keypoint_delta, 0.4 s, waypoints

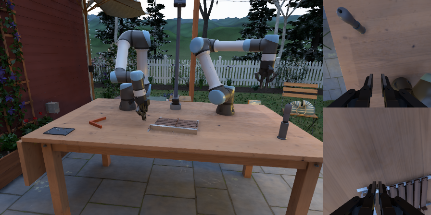R -112 395 1126, 14 99 8, 42 -13 90, 6. L 659 180 1158, 1 100 1, -97 0 24, 18. Camera 470, 0 28 96, 100 -1 0

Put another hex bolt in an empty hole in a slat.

R565517521495498482484505475 L500500500500500500500500500
